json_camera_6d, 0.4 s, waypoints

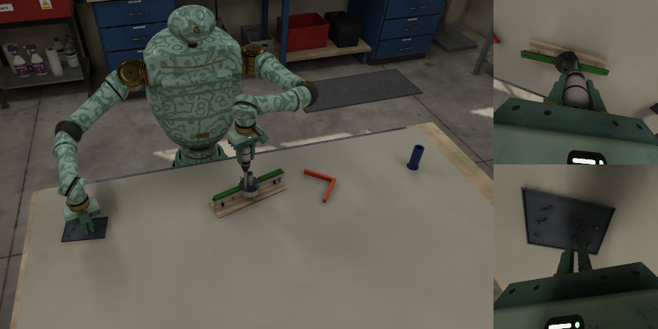R -552 226 1441, -1 75 66, 86 -34 39, 9. L -4 -23 1439, 0 75 66, -86 34 -38, 36. Base. Camera 1159, 0 -75 -66
{"right": {"position": [-0.552, 0.226, 1.441], "rotation": [-0.516, -0.569, 0.640, 0.857, -0.337, 0.390], "gripper": 0.009}, "left": {"position": [-0.004, -0.023, 1.439], "rotation": [0.507, 0.572, -0.645, -0.862, 0.337, -0.379], "gripper": 0.036}, "base": [0.000, 0.000, 0.000]}

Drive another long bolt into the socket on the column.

{"right": {"position": [-0.552, 0.227, 1.441], "rotation": [-0.512, -0.571, 0.641, 0.859, -0.335, 0.387], "gripper": 0.010}, "left": {"position": [-0.004, -0.019, 1.442], "rotation": [0.508, 0.570, -0.646, -0.861, 0.334, -0.382], "gripper": 0.026}, "base": [0.000, 0.000, 0.000]}
